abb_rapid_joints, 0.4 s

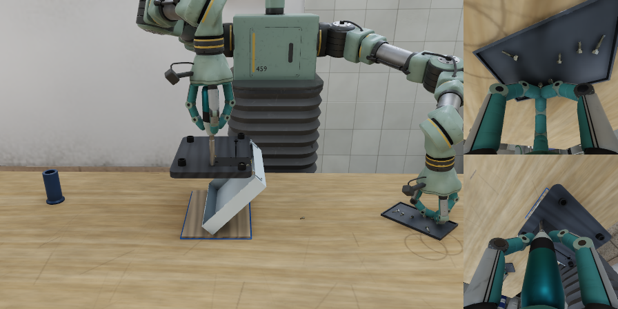R joints 107 21 -103 60 -108 112 -8, 617 -162 267, -1 2 -100, -99 -16 1, 23, tips 0 -19 146, 21 10 146, -12 9 146. L joints 77 44 -95 72 -131 98 -127, 555 380 2, -7 16 -99, -62 -78 -8, 0, tips 0 9 130, 7 -4 130, -7 -4 130. Torso joints 322. Base. Camera 1416 -91 515, -93 -4 -37, -4 100 -1
T_ROB_R: MoveAbsJ [107.4,20.5,-102.8,60.3,-108.1,112.5,-7.6], vmax, fine, tool0;
T_ROB_R: g_MoveTo 22.7;
T_ROB_R: Set_thumb [0.0,-19.2,146.0];
T_ROB_R: Set_index [21.0,10.4,146.4];
T_ROB_R: Set_middle [-12.5,9.0,145.9];
T_ROB_L: MoveAbsJ [76.7,43.5,-94.8,71.7,-131.4,98.1,-127.0], vmax, fine, tool0;
T_ROB_L: g_MoveTo 0.4;
T_ROB_L: Set_thumb [0.0,8.6,130.5];
T_ROB_L: Set_index [6.8,-4.2,130.4];
T_ROB_L: Set_middle [-6.9,-3.9,129.6];
Set_torso [321.8];
Set_base [0.0,0.0,0.0];

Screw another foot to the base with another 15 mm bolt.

T_ROB_R: MoveAbsJ [107.4,20.7,-102.7,60.9,-108.2,112.4,-7.1], vmax, fine, tool0;
T_ROB_R: g_MoveTo 7.7;
T_ROB_R: Set_thumb [0.0,5.9,131.8];
T_ROB_R: Set_index [-12.1,-9.4,122.5];
T_ROB_R: Set_middle [17.0,-9.3,120.4];
T_ROB_L: MoveAbsJ [77.4,43.8,-94.9,72.3,-131.3,98.7,-127.1], vmax, fine, tool0;
T_ROB_L: g_MoveTo 0.0;
T_ROB_L: Set_thumb [0.0,7.8,129.4];
T_ROB_L: Set_index [4.2,-2.2,128.5];
T_ROB_L: Set_middle [-6.0,-3.8,129.2];
Set_base [0.0,-0.1,0.0];
